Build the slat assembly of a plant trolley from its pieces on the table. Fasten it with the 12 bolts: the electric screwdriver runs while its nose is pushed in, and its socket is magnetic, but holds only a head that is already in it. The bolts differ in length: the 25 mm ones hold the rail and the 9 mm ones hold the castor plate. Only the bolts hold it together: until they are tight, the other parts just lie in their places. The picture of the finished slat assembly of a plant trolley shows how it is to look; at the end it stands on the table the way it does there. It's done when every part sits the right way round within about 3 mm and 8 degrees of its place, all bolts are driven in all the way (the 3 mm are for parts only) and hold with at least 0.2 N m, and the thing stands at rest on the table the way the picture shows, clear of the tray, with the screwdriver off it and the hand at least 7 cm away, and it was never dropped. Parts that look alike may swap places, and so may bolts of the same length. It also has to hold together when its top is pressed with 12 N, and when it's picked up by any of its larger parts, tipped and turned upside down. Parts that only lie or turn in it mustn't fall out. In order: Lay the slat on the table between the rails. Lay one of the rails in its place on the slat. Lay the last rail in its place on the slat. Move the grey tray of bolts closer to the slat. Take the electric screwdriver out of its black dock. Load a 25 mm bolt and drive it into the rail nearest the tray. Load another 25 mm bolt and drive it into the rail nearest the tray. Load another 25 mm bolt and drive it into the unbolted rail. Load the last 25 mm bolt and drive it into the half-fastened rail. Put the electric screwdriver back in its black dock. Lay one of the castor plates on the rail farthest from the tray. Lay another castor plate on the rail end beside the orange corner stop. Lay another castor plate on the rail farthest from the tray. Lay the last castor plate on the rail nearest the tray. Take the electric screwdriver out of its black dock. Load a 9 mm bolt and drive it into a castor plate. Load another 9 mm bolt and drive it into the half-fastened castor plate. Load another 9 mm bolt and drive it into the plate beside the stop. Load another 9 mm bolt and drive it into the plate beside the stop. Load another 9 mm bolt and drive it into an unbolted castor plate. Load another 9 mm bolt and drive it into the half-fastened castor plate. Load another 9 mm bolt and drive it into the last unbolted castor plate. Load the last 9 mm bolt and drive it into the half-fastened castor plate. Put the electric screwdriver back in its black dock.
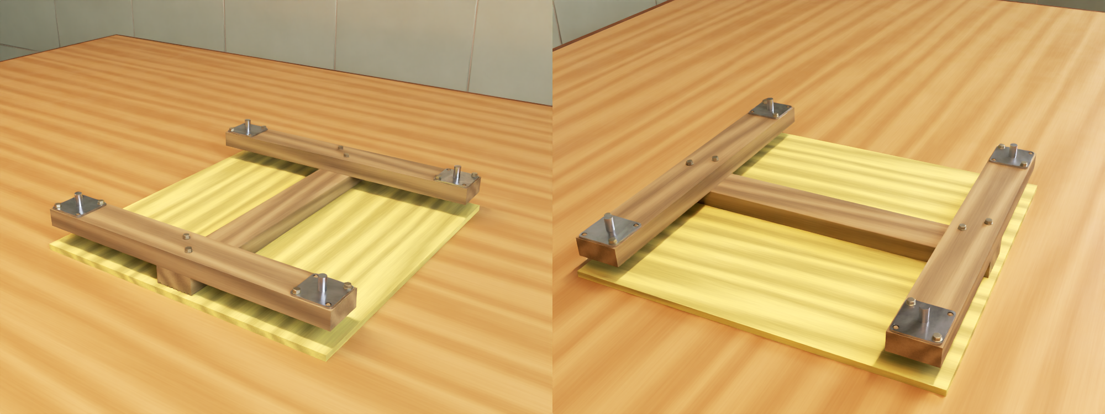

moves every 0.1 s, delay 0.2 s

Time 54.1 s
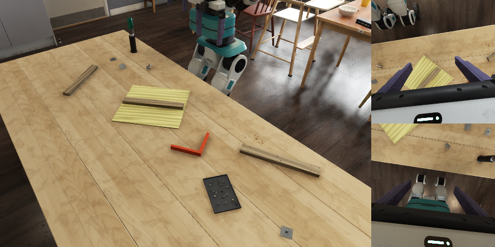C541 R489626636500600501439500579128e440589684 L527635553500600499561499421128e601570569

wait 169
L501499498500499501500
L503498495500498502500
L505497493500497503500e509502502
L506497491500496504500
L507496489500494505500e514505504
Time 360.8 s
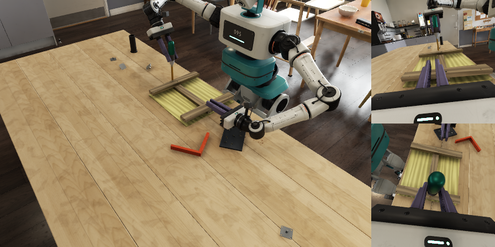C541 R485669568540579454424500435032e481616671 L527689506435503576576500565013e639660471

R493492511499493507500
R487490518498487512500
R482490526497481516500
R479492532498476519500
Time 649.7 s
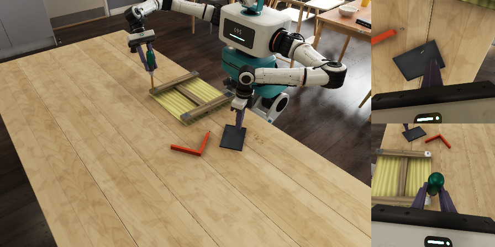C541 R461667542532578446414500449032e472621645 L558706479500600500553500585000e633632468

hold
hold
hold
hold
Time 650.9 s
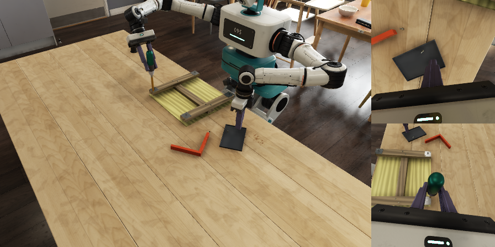C541 R461667542532578446414500449032e472621645 L558706479500600500553500585000e633632468

hold
hold
hold
hold
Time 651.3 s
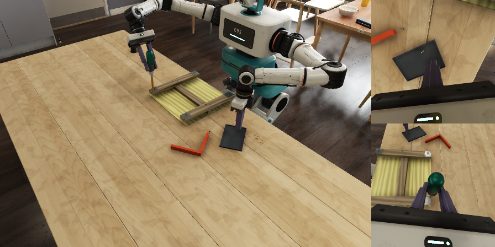C541 R461667542532578446414500449032e472621645 L558706479500600500553500585000e633632468

hold
hold
hold
hold
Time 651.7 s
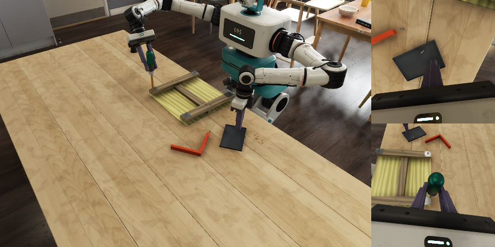C541 R461667542532578446414500449032e472621645 L558706479500600500553500585000e633632468

hold
hold
hold
hold
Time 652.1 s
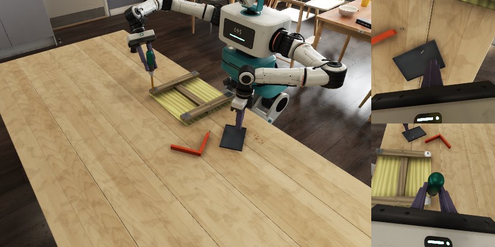C541 R461667542532578446414500449032e472621645 L558706479500600500553500585000e633632468

hold
hold
hold
hold
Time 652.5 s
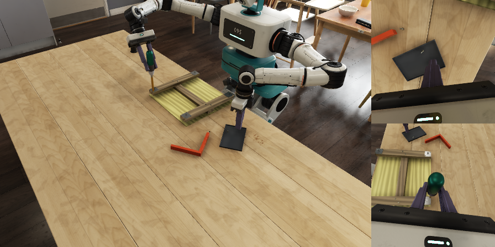C541 R461667542532578446414500449032e472621645 L558706479500600500553500585000e633632468

hold
hold
R500497500 L499500500500501500514
R501490500 L497500500500505500500
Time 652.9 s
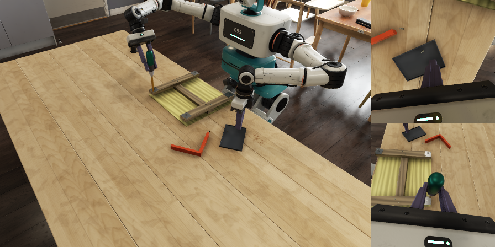C541 R461667542532578446414500449032e472621645 L558706479500600500553500585000e633632468

R501485500 L493499500500511500500
R501489500 L489499499500519500500e489495499
L485499499500526500500
L480496498500531500500
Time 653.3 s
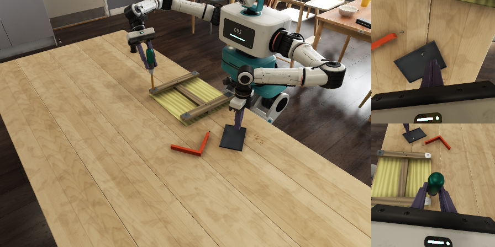C541 R461663542532578446414500449032e472620645 L556705479500600500563500578014e630631467

L478496497500534500500
L478497497500535500500
L478497498500535501500
L479496499500535501500
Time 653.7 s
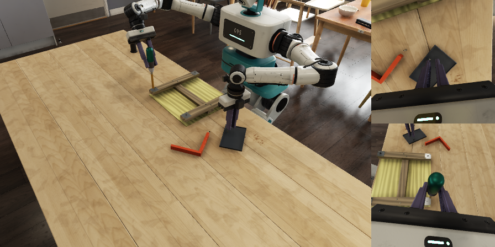C541 R461663542532578446414500449032e472620645 L547704479501600500592500539014e620630467

L479495499500536500500e480495501
L479496498500536500500
L478498498500535500500
L478499497500535501500
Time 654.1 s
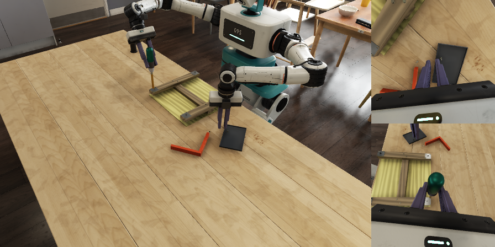C541 R461663542532578446414500449032e472619645 L538702478501600500599499485014e611629467

L477499497499534501500
L481501498499530501500
L485503499500524500500
R500499500 L490503499500516500500
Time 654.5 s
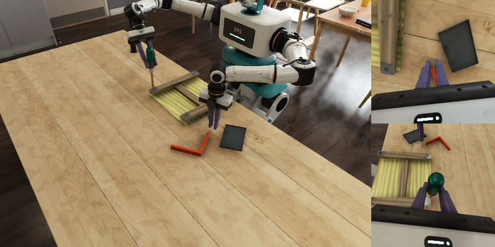C541 R461663542532578446414500449032e472619645 L528702477500600500578500438014e602630469

L495502499500509501500
L498501499499504501500
hold
L500500500500500500500
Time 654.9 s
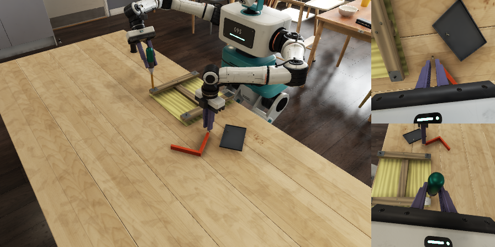C541 R461663542532578446414500449032e472619645 L525703477500600500563500422014e599631469

hold
hold
hold
hold
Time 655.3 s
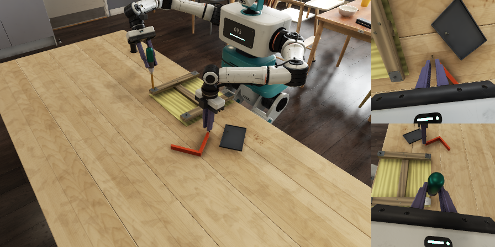C541 R461663542532578446414500449032e472619645 L525703477500600500562500422014e599631469

hold
hold
hold
hold
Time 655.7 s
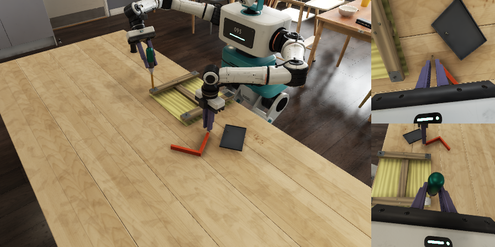C541 R461663542532578446414500449032e472619645 L525703477500600500562500422014e599631469

hold
hold
hold
hold
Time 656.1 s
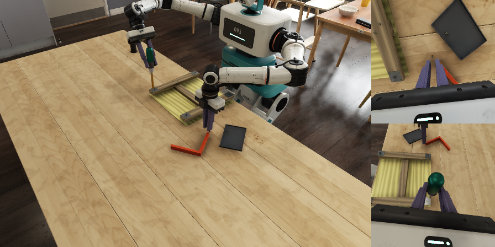C541 R461663542532578446414500449032e472619645 L525703477500600500562500422014e599631469

hold
hold
hold
hold
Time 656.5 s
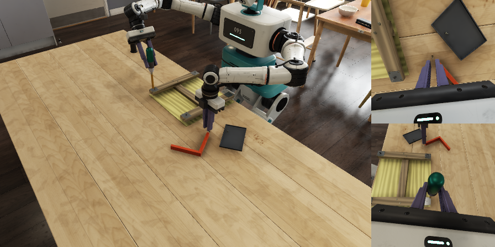C541 R461663542532578446414500449032e472619645 L525703477500600500562500422014e599631469

hold
hold
hold
hold
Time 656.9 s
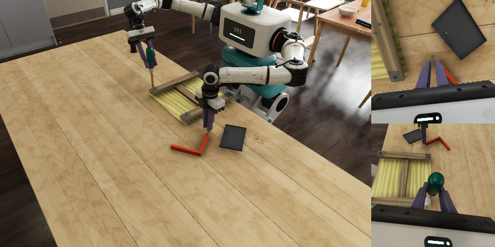C541 R461663542532578446414500449032e472619645 L525703477500600500562500422014e599631469

hold
hold
hold
hold
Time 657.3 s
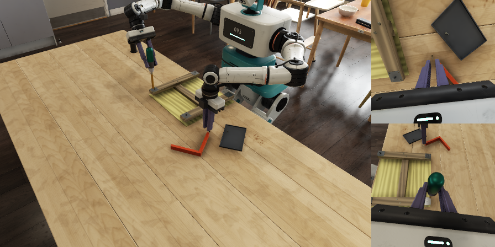C541 R461663542532578446414500449032e472619645 L525703477500600500562500422014e599631469

hold
hold
hold
hold
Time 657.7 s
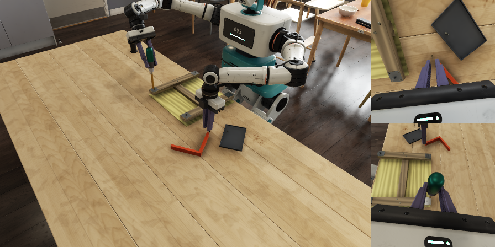C541 R461663542532578446414500449032e472619645 L525703477500600500562500422014e599631469

hold
hold
hold
hold
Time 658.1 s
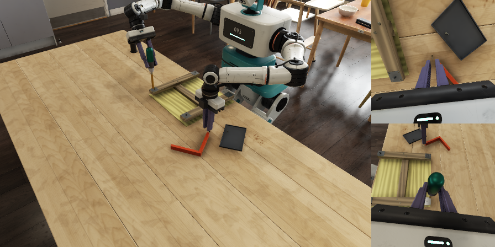C541 R461663542532578446414500449032e472619645 L525703477500600500562500422014e599631469

hold
L501500501
L504501503
L507503505
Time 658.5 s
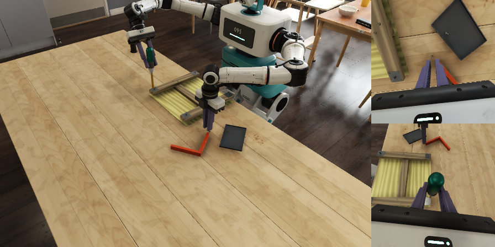C541 R461663542532578446414500449032e472619645 L525703477500600500562500422014e599631469

L509507507
L508510507
L504511504e502501500
L500511502
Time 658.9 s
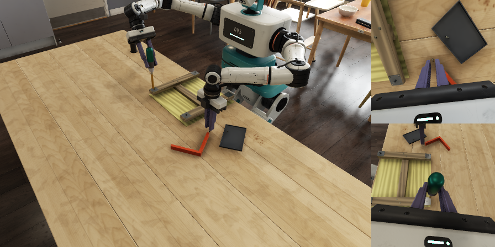C541 R461663542532578446414500449032e472619645 L528706479500600500562500422014e602632469

L499509501
L500507499
L500506499
L500504499
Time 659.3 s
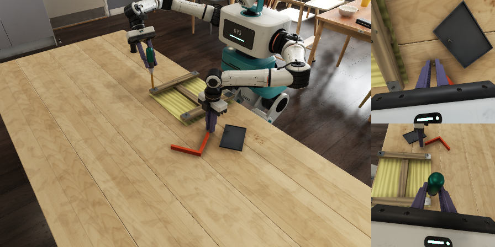C541 R461663542532578446414500449032e472620645 L528710480500600500562500422014e602633469

hold
hold
L500500500500500500486
hold
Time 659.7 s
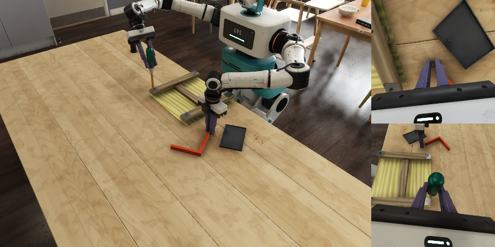C541 R461663542532578446414500449032e472620645 L528711480500600500562500422014e602633469

hold
hold
hold
hold
